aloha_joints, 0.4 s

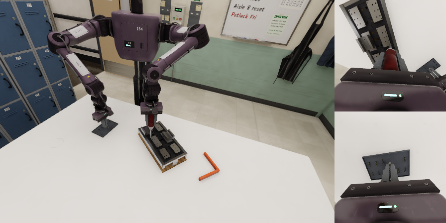R joints 81 27 -124 89 -52 -8 -94, 438 -141 41, 0 0 -100, 91 -41 0, 2. L joints 103 30 -126 91 -60 10 -15, 516 176 188, 2 0 -100, 25 -97 0, 33. Torso joints 818. Base. Camera 1137 272 753, -79 -2 -61, -9 99 9
[1.803, 0.524, -2.207, 1.594, -1.041, 0.167, -0.263, 0.30, 1.412, 0.464, -2.164, 1.554, -0.900, -0.136, -1.635, 0.02, 0.818, 0.000, 0.000, 0.000]

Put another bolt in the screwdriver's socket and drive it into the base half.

[1.792, 0.514, -2.209, 1.575, -1.041, 0.178, -0.270, 0.21, 1.412, 0.464, -2.163, 1.554, -0.901, -0.135, -1.635, 0.00, 0.817, 0.000, 0.000, 0.000]
